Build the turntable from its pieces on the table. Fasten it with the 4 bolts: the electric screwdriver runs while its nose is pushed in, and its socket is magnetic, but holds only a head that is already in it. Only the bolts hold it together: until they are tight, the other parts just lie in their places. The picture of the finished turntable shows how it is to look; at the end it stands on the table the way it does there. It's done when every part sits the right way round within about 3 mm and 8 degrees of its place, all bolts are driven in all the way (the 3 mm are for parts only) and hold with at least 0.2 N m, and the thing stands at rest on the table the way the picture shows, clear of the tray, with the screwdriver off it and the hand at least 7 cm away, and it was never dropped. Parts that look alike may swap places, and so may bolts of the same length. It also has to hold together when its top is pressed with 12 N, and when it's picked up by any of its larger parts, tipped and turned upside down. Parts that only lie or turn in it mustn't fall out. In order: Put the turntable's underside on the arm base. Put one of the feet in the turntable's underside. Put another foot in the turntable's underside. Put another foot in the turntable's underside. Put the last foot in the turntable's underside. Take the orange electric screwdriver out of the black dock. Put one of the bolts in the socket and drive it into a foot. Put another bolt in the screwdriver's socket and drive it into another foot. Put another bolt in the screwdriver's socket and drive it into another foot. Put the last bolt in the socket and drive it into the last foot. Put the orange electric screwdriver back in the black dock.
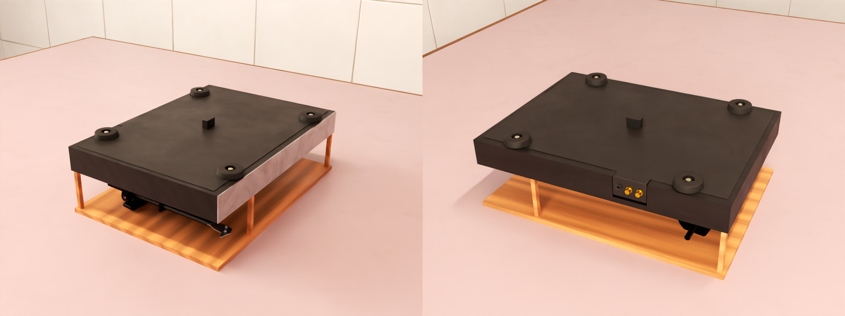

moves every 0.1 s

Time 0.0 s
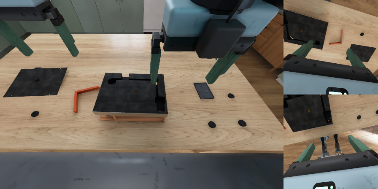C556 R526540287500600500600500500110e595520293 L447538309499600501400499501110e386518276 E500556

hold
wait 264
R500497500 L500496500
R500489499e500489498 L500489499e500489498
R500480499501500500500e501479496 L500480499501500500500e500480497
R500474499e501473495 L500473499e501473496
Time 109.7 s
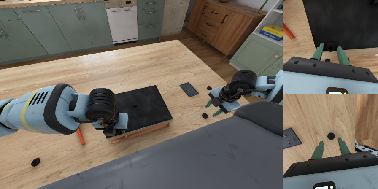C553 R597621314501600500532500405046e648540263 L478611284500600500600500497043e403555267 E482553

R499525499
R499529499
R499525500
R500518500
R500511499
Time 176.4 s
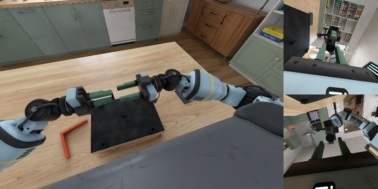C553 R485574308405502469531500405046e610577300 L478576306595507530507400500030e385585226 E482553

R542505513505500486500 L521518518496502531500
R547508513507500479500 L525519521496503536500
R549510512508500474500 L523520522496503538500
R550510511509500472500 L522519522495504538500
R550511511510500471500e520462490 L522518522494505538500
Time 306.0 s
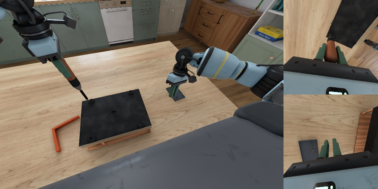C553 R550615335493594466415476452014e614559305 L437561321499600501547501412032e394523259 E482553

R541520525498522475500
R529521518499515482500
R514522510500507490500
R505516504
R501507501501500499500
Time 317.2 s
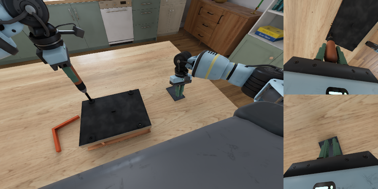C553 R563626343510593464403501474014e609561308 L440568322499600501547501412032e394527261 E482553

hold
L499505500
hold
L499506500
hold
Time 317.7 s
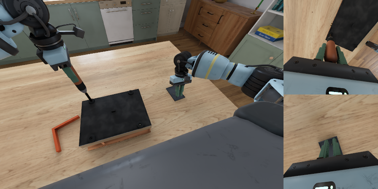C553 R563626343510593464403501474014e609561308 L440568322499600501547501412032e394527261 E482553

L500505500
hold
hold
L499505500
L499506500
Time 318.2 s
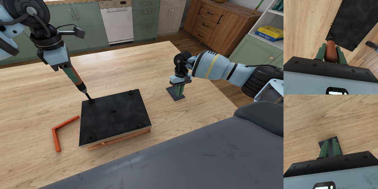C553 R563626343510593464403501474014e609561308 L440569322499600501547501412032e394527261 E482553

hold
hold
hold
hold
hold
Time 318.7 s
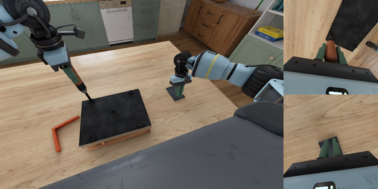C553 R563626343510593464403501474014e609561308 L440569322499600501547501412032e394527261 E482553

L500506500
hold
hold
hold
hold
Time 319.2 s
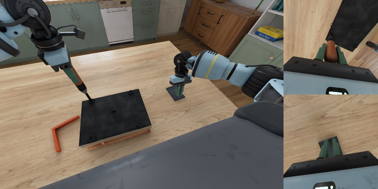C553 R563626343510593464403501474014e609561308 L440569322499600501547501412032e394527261 E482553

hold
hold
L499506500
hold
L500505500
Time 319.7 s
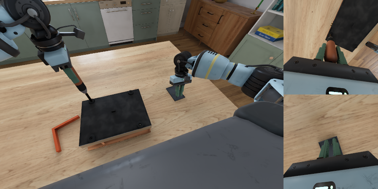C553 R563626343510593464403501474014e609561308 L440569322499600501548501413032e394527261 E482553

L500505500
hold
hold
hold
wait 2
Le503538507
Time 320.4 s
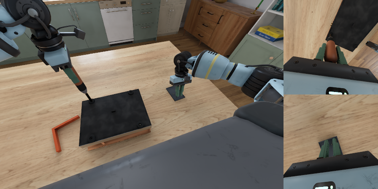C553 R563626343510593464403501474014e609561308 L440569322499600501547501412032e394527261 E482553

hold
hold
hold
hold
L500503500
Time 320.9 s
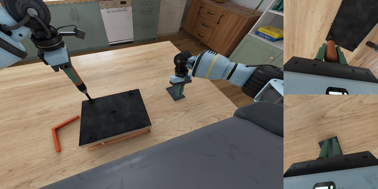C553 R563625343510593464403501474014e609561308 L440569322499600501547502412032e395536263 E482553

L500499501e500496499
L500494501e500488499
L500487500e499482498
L503479495501500498500e496478494
L509473485503500495500e491474487
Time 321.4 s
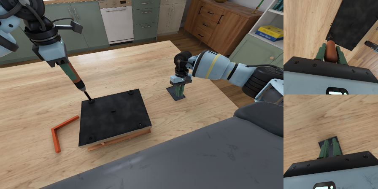C553 R563625343510593464403501474014e609561307 L441564321500600501547501412032e395529261 E482553

Re499498500 L516475475504500491500e485479481
L521480467504500487500
L524484462503500486500
L526480460504500485500
L525484460504500485500e482502478
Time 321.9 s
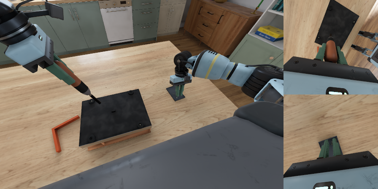C553 R563625343510593464403501474014e609561307 L452553304522597509547497412032e385525251 E482553

L524484462504500486500
L521484467504500488500e488508485
L516487475503500490500
L510492485501500493500
L505497494
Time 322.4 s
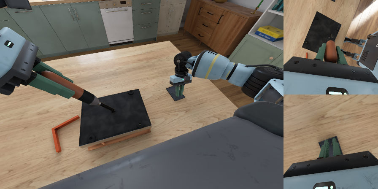C553 R563626343510593464403501474014e609561307 L461546289541590514546493412032e379528243 E482553

L502499498
hold
hold
hold
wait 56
R500503500
